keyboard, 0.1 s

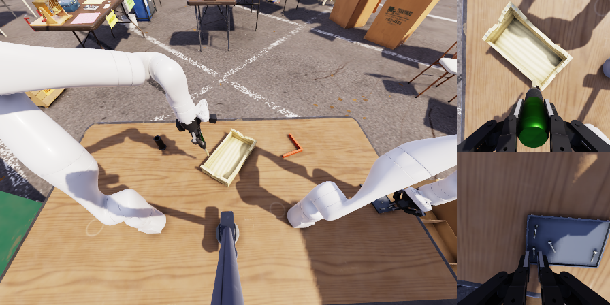R 776 764 204, 0 100 1, -25 -1 97, 12. L -124 549 428, 14 99 6, 15 4 -99, 32. Camera 1573, 0 84 54, 100 0 0

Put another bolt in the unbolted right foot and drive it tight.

L> a12 r1 s6 k1 q6 j1 x32
